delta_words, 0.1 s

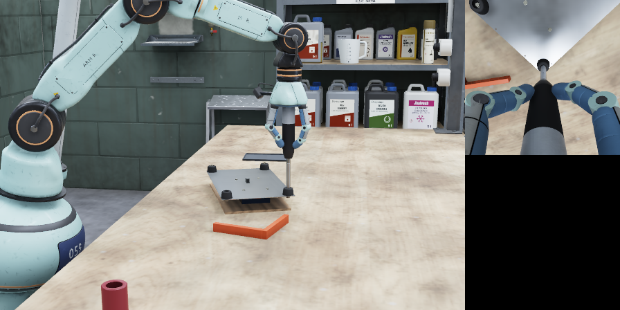R 133 310 1583, -1 100 -1, 91 1 40, 24, tips 0 -19 146, 18 10 146, -17 12 147. Base. Camera 1244, 0 21 98, 100 1 0

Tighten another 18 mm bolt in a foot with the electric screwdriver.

R up 1 close 15t501521489i461485469m539483470 B500500500
